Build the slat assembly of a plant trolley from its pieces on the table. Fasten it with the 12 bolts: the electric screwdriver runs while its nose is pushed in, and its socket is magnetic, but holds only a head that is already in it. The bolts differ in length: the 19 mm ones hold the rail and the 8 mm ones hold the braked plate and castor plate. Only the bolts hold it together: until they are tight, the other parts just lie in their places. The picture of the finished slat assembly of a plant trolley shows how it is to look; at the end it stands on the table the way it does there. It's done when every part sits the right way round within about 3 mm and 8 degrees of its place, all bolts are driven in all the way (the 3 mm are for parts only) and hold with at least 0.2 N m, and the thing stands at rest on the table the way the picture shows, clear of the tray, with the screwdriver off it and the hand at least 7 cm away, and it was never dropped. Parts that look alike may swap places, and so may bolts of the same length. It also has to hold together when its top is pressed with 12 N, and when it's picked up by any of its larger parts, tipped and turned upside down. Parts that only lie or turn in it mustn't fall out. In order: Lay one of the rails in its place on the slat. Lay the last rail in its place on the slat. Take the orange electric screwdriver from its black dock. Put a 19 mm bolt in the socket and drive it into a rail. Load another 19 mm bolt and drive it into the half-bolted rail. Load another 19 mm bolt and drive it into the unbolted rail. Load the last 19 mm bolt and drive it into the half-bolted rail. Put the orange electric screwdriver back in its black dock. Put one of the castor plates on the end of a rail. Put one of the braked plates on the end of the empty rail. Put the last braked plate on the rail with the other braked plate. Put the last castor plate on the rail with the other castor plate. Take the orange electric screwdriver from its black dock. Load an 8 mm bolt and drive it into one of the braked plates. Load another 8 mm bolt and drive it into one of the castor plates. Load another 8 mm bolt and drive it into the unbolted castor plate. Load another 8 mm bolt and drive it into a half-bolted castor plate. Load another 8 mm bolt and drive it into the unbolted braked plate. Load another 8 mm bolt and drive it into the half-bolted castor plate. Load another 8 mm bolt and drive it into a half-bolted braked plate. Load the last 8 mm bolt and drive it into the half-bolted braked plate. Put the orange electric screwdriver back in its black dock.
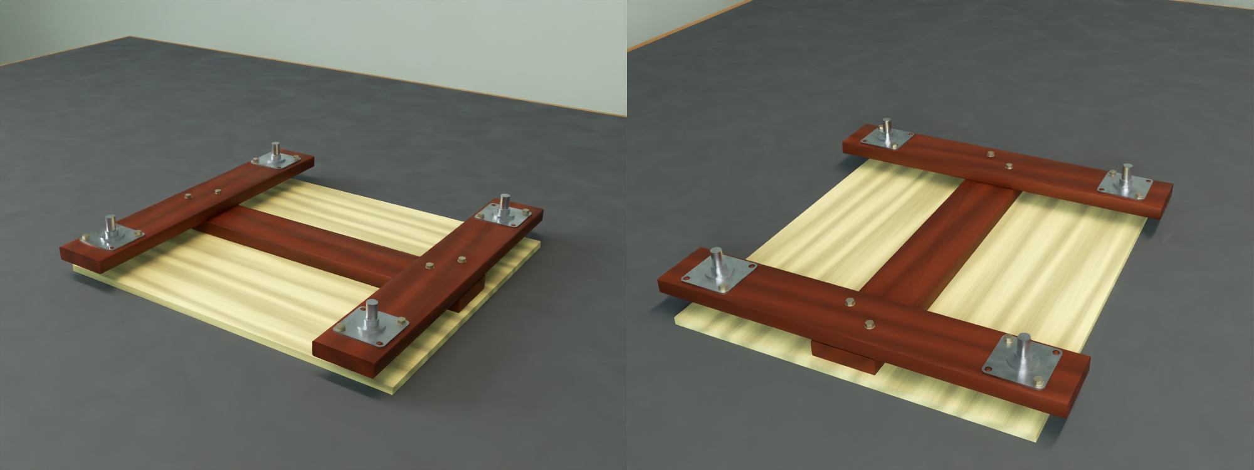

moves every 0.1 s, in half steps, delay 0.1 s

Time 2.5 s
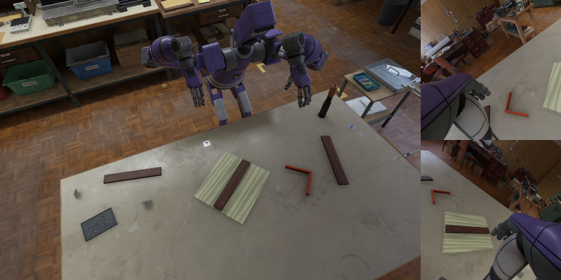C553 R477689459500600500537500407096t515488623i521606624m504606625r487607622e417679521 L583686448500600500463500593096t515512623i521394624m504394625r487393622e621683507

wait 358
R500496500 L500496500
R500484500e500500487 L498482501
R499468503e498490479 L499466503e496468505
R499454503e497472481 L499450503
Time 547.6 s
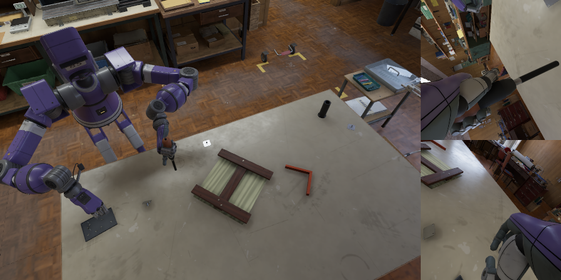C553 R378738345499600500583501445005t518533606i518561608m506544574r490540566e287707373 L461703385582534455551490585000t566404578i521470573m505474565r489475560e465693493

R482524487504486498500
R476532485505478497500
R473540483507472496500
R471544479509468495500
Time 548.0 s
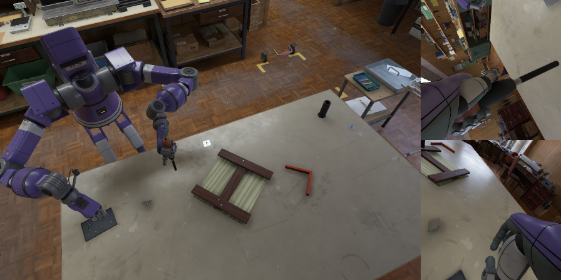C553 R375743343500600503589501454005t518533606i518561608m506544574r490540566e283708375 L461703385582534455551490585000t566404578i521470573m505474565r489475560e465693493

R468544478510466497500
R466544479510466497500
R466546479510466497500
R466548479510464497500
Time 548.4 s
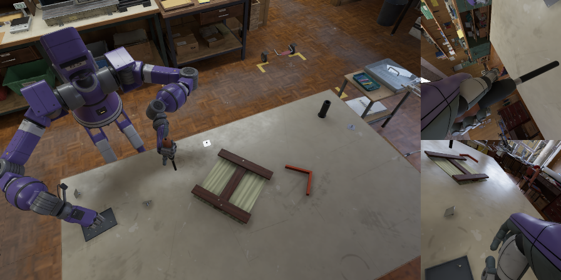C553 R368752339501599510597501477005t518533606i518561608m506544574r490540566e281710376 L461703385582534455551490585000t566404578i521470573m505474565r489475560e465693493

R468548478511466499500
R471548479509468500500
R475542482507472501500
R476534485505476502500
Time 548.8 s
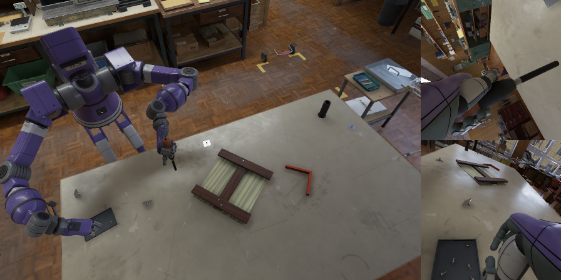C553 R361762334499598518600500502005t518533606i518561608m506544574r490540566e287714375 L461703385582534455551490585000t566404578i521470573m505474565r489475560e465693493

R479528486505482502500
R483524489503486501500
R487518493501492502500
R493512495
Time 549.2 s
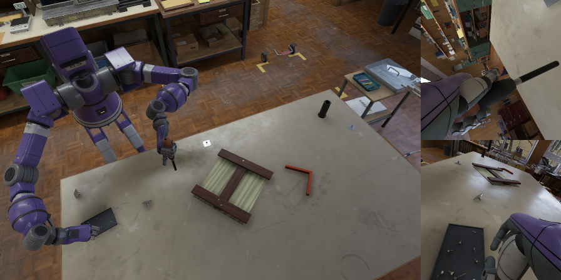C553 R357769332496597522599500516005t518533606i518561608m506544574r490540566e294715374 L461703385582534455551490585000t566404578i521470573m505474565r489475560e465693493

R496504497
R500500500500500500500
hold
R500500500
hold
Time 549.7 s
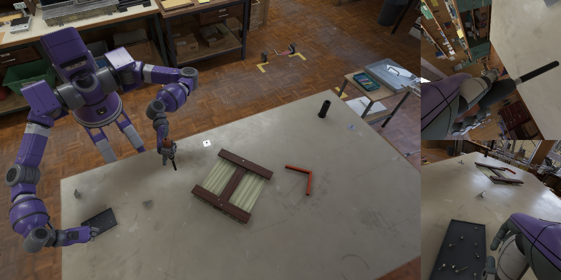C553 R356770331495597522598501518005t518533606i518561608m506544574r490540566e296716374 L461703385582534455551490585000t566404578i521470573m505474565r489475560e465693493

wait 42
Rt500501499i500498501
Rt500504495i499494509
Rt501509485i499491515
Rt503510480i499489514
Rt503507481i500491507
Rt502503488
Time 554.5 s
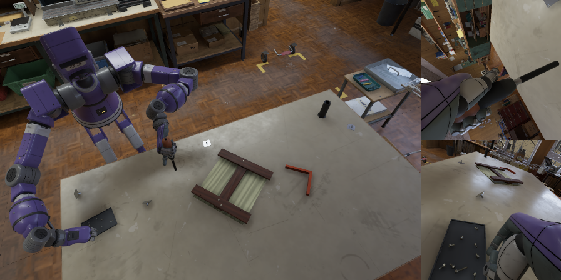C553 R356770331495597522598501518000t519541593i517555624m506544574r490540566e296716374 L461703385582534455551490585000t566404578i521470573m505474565r489475560e465693493

Ri501496499
Rt500500497
Rt500500499
hold
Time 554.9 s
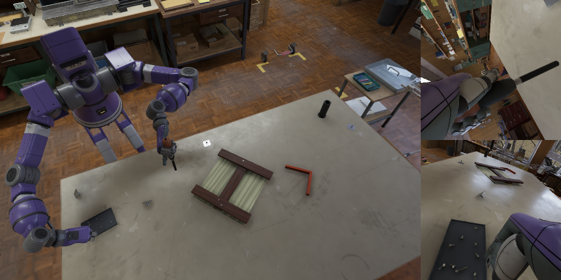C553 R356770331495597522598501518000t521544581i517548625m506544574r490540566e296716374 L461703385582534455551490585000t566404578i521470573m505474565r489475560e465693493

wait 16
R498500501
R492502506
R483502516
R470506525
R459510530
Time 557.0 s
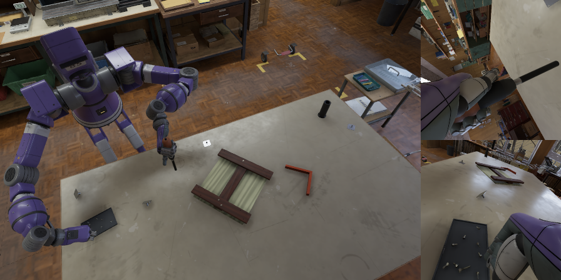C553 R354771333495597522598501518000t521544580i518548625m506544574r490540566e293716374 L461703385582534455551490585000t566404578i521470573m505474565r489475560e465693493

R458510531
R463510529e452492516
R475512522
R484512513
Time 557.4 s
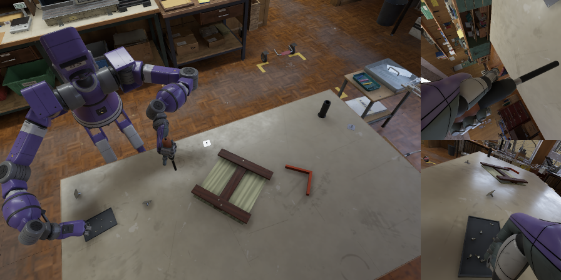C553 R347772338495597522598501518000t521544580i518548625m506544574r490540566e281716378 L461703385582534454551490585000t566404578i521470573m505474565r489475560e465693493

R493514508
R496512502
R500512500
R502510499
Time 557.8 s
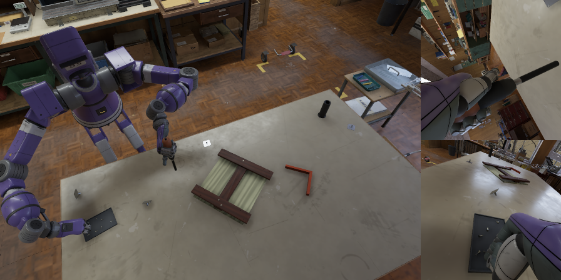C553 R344775341496597522598500518000t521544580i518548625m506544574r490540566e279716380 L461703385582534455551490585000t566404578i521470573m505474565r489475560e465693493

R505504497
R506500495
R506498495
R507500496
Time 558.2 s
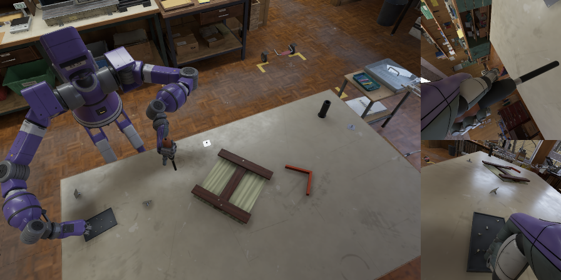C553 R345776340496597522598500518000t521544580i518548625m506544574r490540566e281717379 L461703385582534455551490585000t566404578i521470573m505474565r489475560e465693493

R507500496
R506498495
R506498495
hold
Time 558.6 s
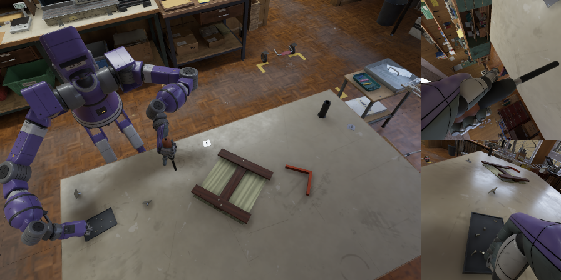C553 R346776339495597522598501518000t521544580i518548625m506544574r490540566e282717379 L461703385582534455551490585000t566404578i521470573m505474565r489475560e465693493

R500494500
R496486502
R496484502
R498486501
